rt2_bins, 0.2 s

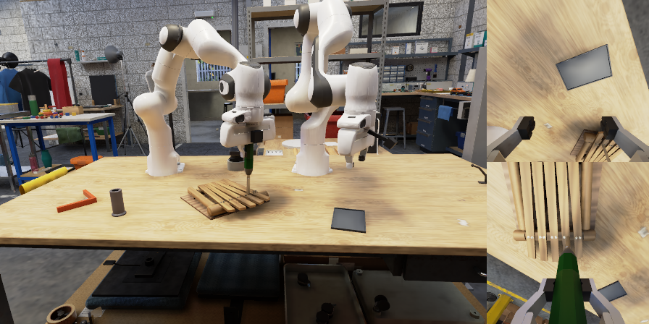R 471 104 197, -5 -5 -100, -65 76 0, 29. L 520 440 180, -1 0 -100, 82 -57 0, 80. Camera 1460 198 436, -96 -11 -26, -10 99 -4

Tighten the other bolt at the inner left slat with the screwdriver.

0 124 125 128 134 122 128 255 128 128 128 128 128 128 0
